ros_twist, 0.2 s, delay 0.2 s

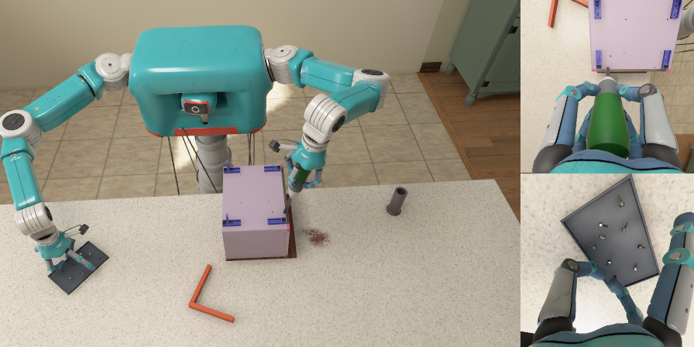R 541 -402 33, 1 1 -100, 93 -37 0, 9, tips 0 -11 111, 96 0 109, 0 11 111, -96 0 109. L 502 270 317, -1 -19 -98, -71 -69 14, 29, tips 0 23 122, 21 0 123, 0 -19 122, -21 0 122. Base. Camera 1139 148 1088, -65 2 -76, 5 100 -1

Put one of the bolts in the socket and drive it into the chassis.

right_twist: {linear: {x: 0.000, y: 0.000, z: 0.000}, angular: {x: 0.00, y: 0.00, z: 0.00}}
right_gripper: {position: 0.009}
right_thumb: {thumb_x: 0.000, thumb_y: 0.000, thumb_z: 0.000}
right_index: {index_x: 0.000, index_y: 0.000, index_z: 0.000}
right_middle: {middle_x: 0.000, middle_y: 0.000, middle_z: 0.000}
right_ring: {ring_x: 0.000, ring_y: 0.000, ring_z: 0.000}
left_twist: {linear: {x: 0.001, y: -0.052, z: -0.003}, angular: {x: 0.29, y: 0.01, z: 0.00}}
left_gripper: {position: 0.014}
left_thumb: {thumb_x: 0.000, thumb_y: 0.000, thumb_z: 0.000}
left_index: {index_x: 0.000, index_y: 0.000, index_z: 0.000}
left_middle: {middle_x: 0.000, middle_y: 0.000, middle_z: 0.000}
left_ring: {ring_x: 0.000, ring_y: 0.000, ring_z: 0.000}
cmd_vel: {linear: {x: 0.000, y: 0.000}, angular: {z: 0.00}}
